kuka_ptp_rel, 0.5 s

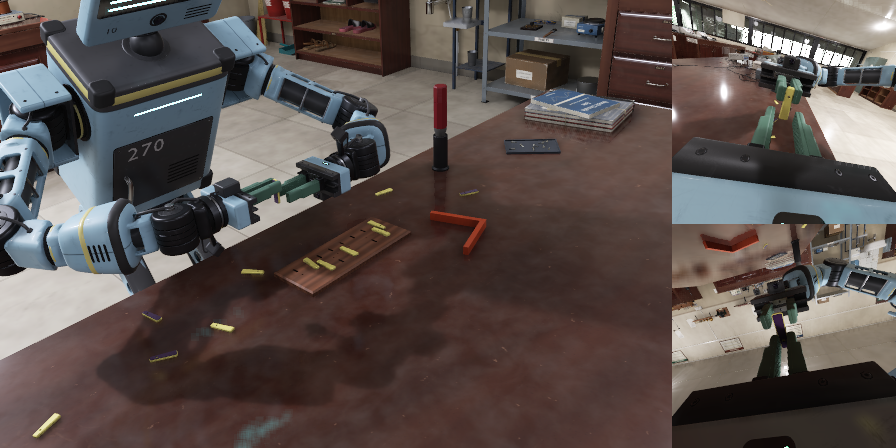R joints 97 39 -72 92 -21 41 -86, 549 -17 232, -1 100 0, -100 -1 0, 10. L joints 88 36 -63 91 -33 44 -81, 550 14 206, 0 -100 0, -100 0 0, 26. Torso joints 359. Base. Camera 1442 -632 731, -67 57 -48, 68 73 -8

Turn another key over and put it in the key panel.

R: GRIP(0.0)
L: PTP_REL {A1 0.24, A2 -0.92, A3 -0.35, A4 -0.21, A5 -0.45, A6 -0.67, A7 0.34}
L: GRIP(0.1)
